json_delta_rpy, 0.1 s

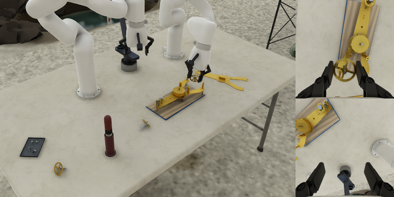R 249 -140 259, 0 1 -100, -50 -86 0, 89. L 469 69 146, 5 -27 -96, -98 -20 1, 53. Camera 1324 -1012 1020, -60 53 -60, 65 76 2

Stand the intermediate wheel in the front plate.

{"left": {"position": {"x": -6.1, "y": -21.5, "z": -0.1}, "rotation": {"roll": -1.8, "pitch": -0.2, "yaw": 1.8}, "grip": 0.49}}
